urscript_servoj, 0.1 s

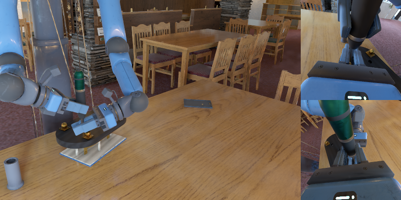R joints 11 18 84 64 -107 95, 527 -109 215, -4 88 -47, 100 3 -2, 30. L joints -16 29 44 74 -82 76, 521 -126 138, -20 -93 -30, -98 20 2, 14. Torso joints 724. Base. Camera 1291 -403 573, -74 55 -38, 58 81 3
servoj([0.1965, 0.3104, 1.4594, 1.1186, -1.8745, 1.6633]) # right
rq_move(174) # right
servoj([-0.2727, 0.5117, 0.7737, 1.2850, -1.4318, 1.3351]) # left
rq_move(217) # left
set_torso([0.724])
set_base([0.000, 0.000, 0.0000])

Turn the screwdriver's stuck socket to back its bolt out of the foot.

servoj([0.1965, 0.3117, 1.4557, 1.1183, -1.8736, 1.6614]) # right
rq_move(147) # right
servoj([-0.2748, 0.5075, 0.7814, 1.2831, -1.4269, 1.3284]) # left
rq_move(177) # left
set_base([0.000, 0.000, 0.0004])
